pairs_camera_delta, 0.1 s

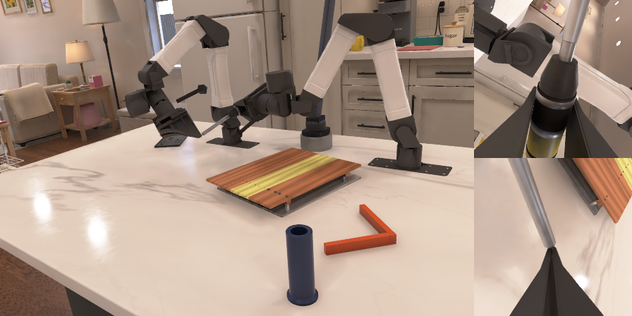R -115 -71 1195, 54 78 -32, -3 -36 -93, 2. L 5 -152 1238, -47 -20 86, -44 -79 -42, 32. Camera 411, -10 -94 -32

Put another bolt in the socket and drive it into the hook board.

R: position x=-1 y=+0 z=+0 rotation rx=-1.1 ry=-2.7 rz=+1.4 grip=-2 | L: position x=-1 y=+1 z=+1 rotation rx=-1.4 ry=+0.9 rz=-0.3 grip=-5
